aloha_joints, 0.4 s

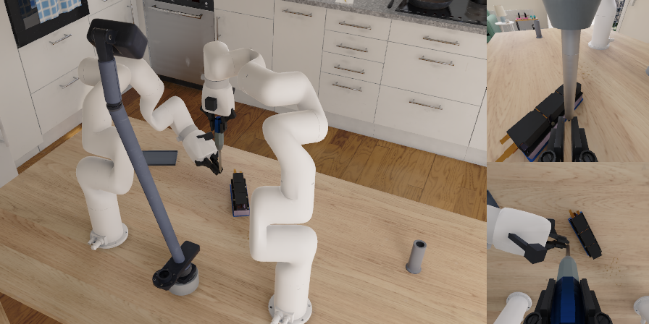R joints 26 17 29 84 -8 82 53, 412 96 313, -1 0 -100, 4 -100 0, 29. L joints -6 18 8 129 60 75 -147, 423 120 116, -31 -84 -44, -94 34 0, 8. Camera -847 -647 1240, 71 37 -60, 46 -89 0
[-0.098, 0.323, 0.144, 2.255, 1.039, 1.312, -2.571, 0.09, 0.460, 0.297, 0.512, 1.459, -0.141, 1.430, 0.933, 0.32]

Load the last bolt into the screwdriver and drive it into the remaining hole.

[-0.133, 0.314, 0.116, 2.222, 0.990, 1.371, -2.555, 0.10, 0.460, 0.293, 0.512, 1.450, -0.139, 1.439, 0.933, 0.00]
